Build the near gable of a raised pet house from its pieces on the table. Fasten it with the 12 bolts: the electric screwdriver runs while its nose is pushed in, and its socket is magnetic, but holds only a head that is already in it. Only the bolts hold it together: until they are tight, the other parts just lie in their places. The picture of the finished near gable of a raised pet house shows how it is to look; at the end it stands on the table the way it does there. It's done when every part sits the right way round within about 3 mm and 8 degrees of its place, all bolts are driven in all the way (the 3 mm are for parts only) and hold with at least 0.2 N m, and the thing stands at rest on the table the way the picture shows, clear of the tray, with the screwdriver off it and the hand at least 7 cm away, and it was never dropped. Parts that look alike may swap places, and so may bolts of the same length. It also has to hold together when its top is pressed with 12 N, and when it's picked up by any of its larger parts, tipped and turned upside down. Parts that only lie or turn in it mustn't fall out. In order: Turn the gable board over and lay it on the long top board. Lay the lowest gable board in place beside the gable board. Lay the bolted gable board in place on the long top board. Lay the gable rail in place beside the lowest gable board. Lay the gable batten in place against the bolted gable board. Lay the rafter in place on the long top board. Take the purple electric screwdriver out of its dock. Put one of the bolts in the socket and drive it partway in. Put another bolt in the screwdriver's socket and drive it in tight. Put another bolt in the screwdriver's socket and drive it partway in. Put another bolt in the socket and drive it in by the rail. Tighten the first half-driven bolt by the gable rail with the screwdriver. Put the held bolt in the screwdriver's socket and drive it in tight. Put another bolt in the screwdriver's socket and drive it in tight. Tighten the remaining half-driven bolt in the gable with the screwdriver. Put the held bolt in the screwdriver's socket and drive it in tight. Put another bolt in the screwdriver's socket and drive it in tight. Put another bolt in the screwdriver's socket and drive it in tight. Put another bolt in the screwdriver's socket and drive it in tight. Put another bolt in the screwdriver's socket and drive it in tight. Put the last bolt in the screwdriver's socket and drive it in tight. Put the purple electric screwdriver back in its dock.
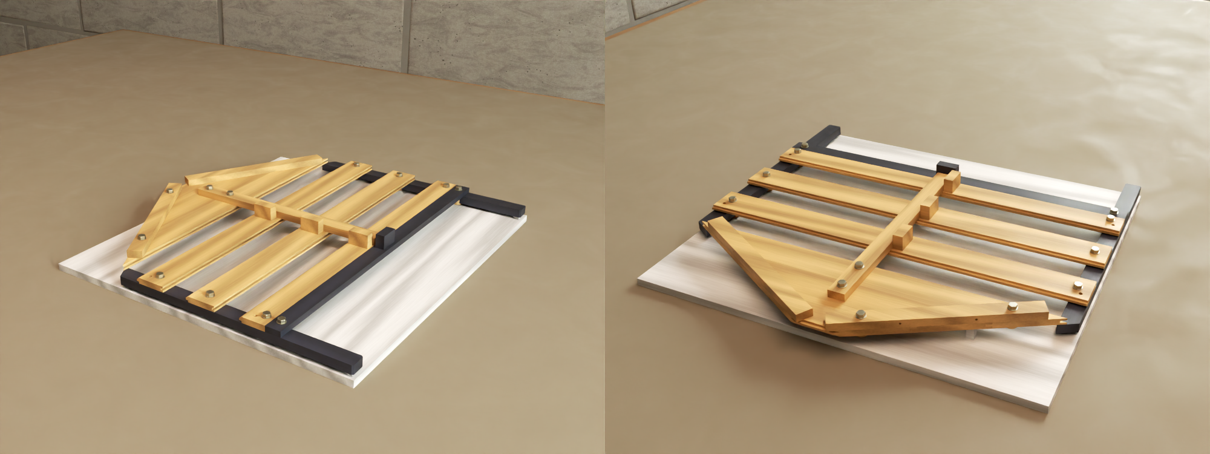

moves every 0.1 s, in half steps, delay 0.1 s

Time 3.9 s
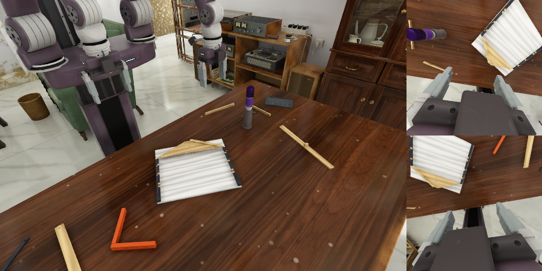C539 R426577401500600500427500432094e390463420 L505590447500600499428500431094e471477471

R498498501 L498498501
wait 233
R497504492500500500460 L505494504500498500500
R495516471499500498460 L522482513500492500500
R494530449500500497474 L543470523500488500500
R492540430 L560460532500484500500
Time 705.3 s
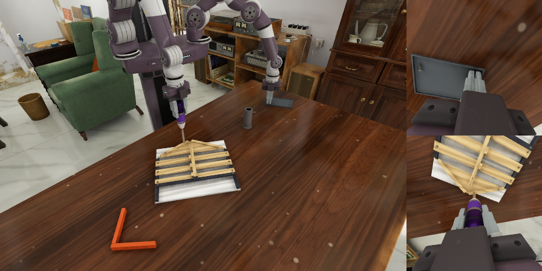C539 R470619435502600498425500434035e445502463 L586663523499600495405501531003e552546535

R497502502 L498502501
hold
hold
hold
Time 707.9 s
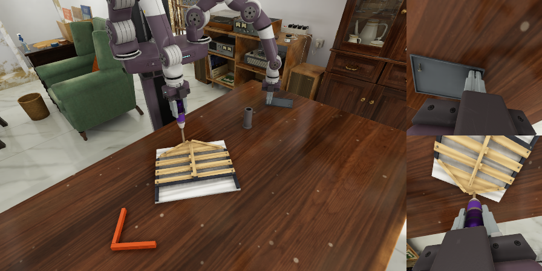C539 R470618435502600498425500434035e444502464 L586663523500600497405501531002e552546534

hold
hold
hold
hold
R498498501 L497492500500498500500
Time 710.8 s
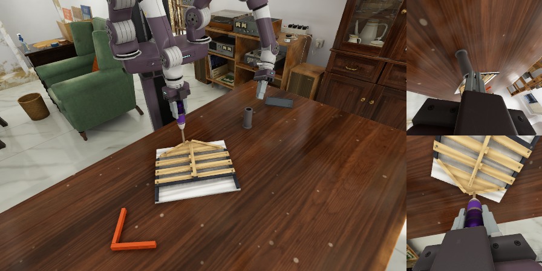C539 R470620435502600497425500434035e445503463 L558629476473579445550462422002e544522524

L462476466506460548500
L465478471507466545500
R498506501 L474484479505476534500
L483490488504486522500
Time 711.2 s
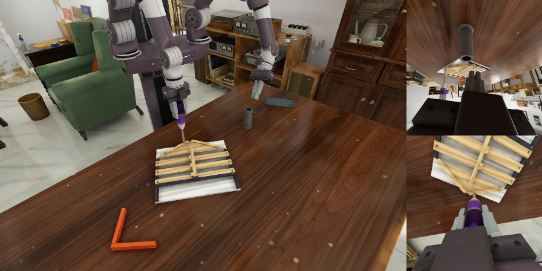C539 R470620435502600498426500433035e445503463 L551625470464572440576486437002e544522521

L490494493502492513500
R497506502 L495494496
L496494498500498503500
R497502502
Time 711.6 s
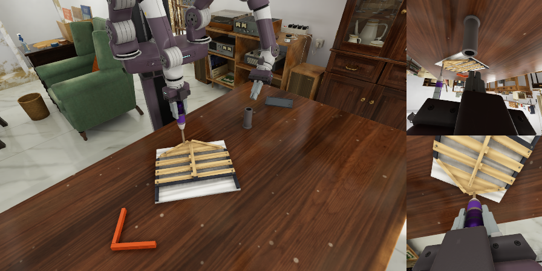C539 R470620435502600498425500434035e445503463 L550624469462570440580492440002e544522520

R497496502
R498494504
hold
hold
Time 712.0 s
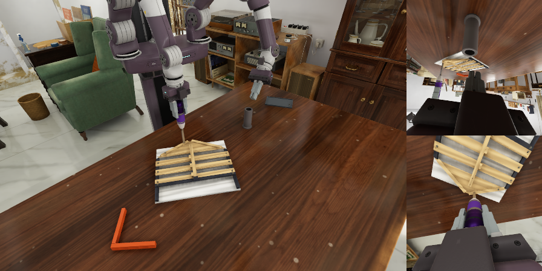C539 R470619435502600497425499434035e445502464 L550624469462570440580492440002e544522520

R498498501
hold
hold
hold
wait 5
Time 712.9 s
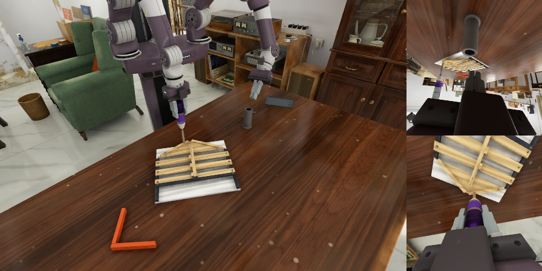C539 R470619435502600497425500434035e445502464 L550624469462570440580492440002e544522520

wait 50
R496498501502500496500 L488500494500502500500
R488498494505500494500 L466502478500510500500
R482498486510500490500 L442506464500518500500
R476500478515502486500 L422508454499526498500
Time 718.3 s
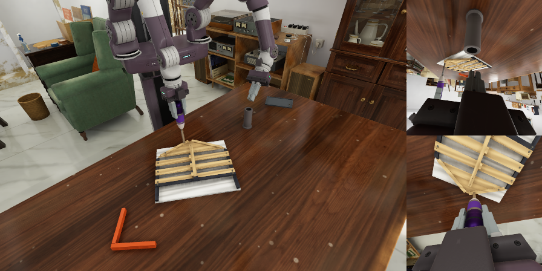C539 R469619433507600502425506434035e442502461 L543625464458570443575492435002e542523516

R469500473515502484500 L408508452499528498500
R465504471515500481500 L403508458500528500500
R463506471515500481500 L410508468500526500500
R463510471517500479500 L434506480498520501500
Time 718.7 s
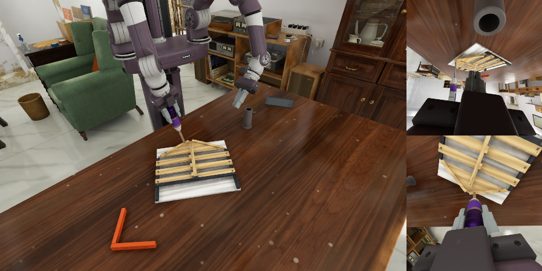C539 R463620428523596516428528437035e433506452 L524627455448571453560492421002e534524505

R465508471515500484500 L459504489498514501500
R473504478509500488500 L478504494
R483496488504500492500 L489502498500504500500
R490488497
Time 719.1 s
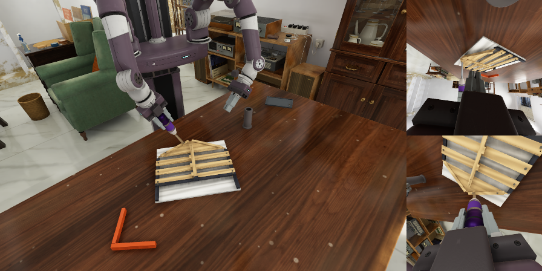C539 R457621423534591525432542440035e425511446 L518628453444570456555492417002e531525502

R494476499
R501454502
R514436505500502497500 L498500501
R534428512500506493500
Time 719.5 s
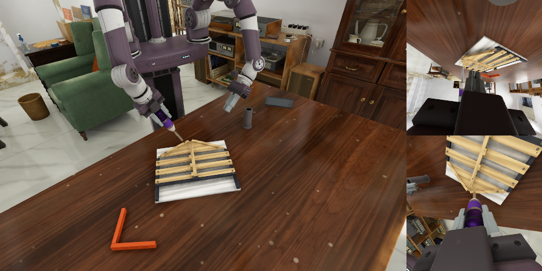C539 R458613422535590525432542440035e424506449 L518628453444570456554492416002e531526502

R553432520502510489500
R566446528504510485500
R570460532504510482500
R571462534505510481500
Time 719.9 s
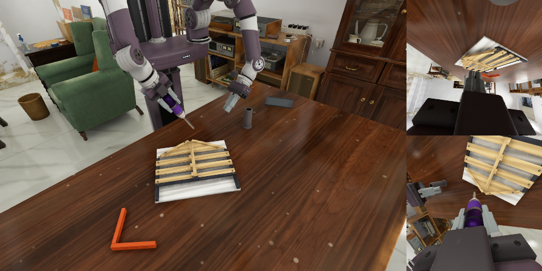C539 R471602427545586523432550446035e427499456 L518628453444570456554492417002e531526502

R570460540508508481500
R565460543508506481500
R556464540509506483500
R540470533509504486500
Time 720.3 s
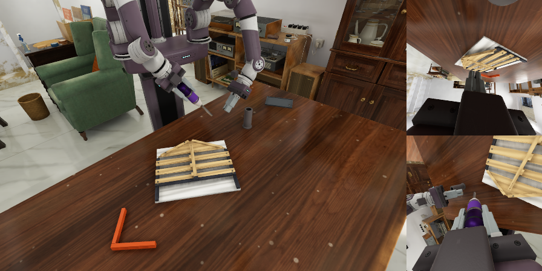C539 R485594435557579524436561453035e430496461 L518628453444570456554492417002e531526502

R524478522
R512488513504500495500
R506492508
hold
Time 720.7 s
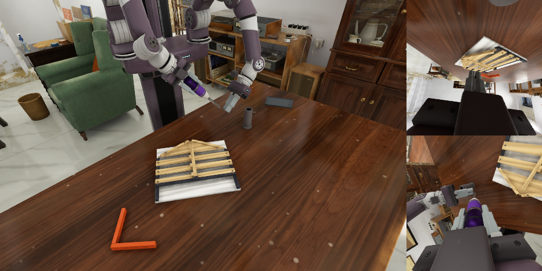C539 R489592438560575526439565455035e431496463 L518628453444570456554492417002e531526502

R501496504502500499500
hold
hold
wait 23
R502502503
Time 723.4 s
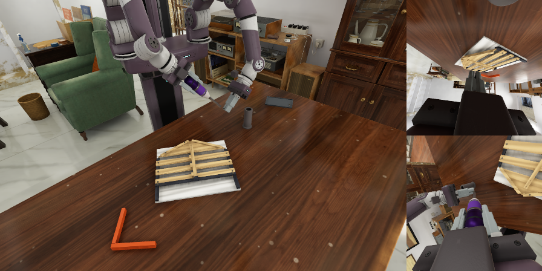C539 R490592439560575527439565455035e431496463 L518628453444570456554492417002e531526502

R509510506
R512514509
R510514507
R508508507 L500496503
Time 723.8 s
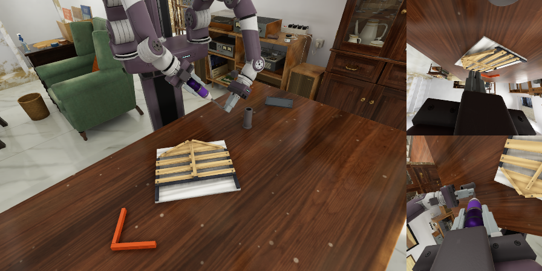C539 R492595440560575527439565455035e434498462 L518628453444570456554492417002e531526502

R502502506
R501500504500500497500
R501502504
R502502506
